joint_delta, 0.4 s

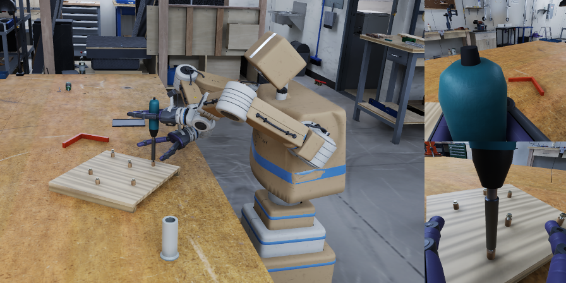R joints 114 24 -119 132 -9 -76 -146, 500 -48 846, 89 41 -20, 41 -91 0, 126, tips 0 -75 146, 0 74 147. L joints 130 3 -110 107 -29 -57 -121, 540 -87 975, 85 -53 -5, -53 -85 0, 0, tips 0 -22 143, 0 -30 157. Torso joints 252. Base. Camera 674 1410 1440, -24 -90 -35, -97 24 5

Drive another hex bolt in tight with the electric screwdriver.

R500500500499497501503500t500501500i500500500 L495497493501508495497500t503465466i497556482 B500500500
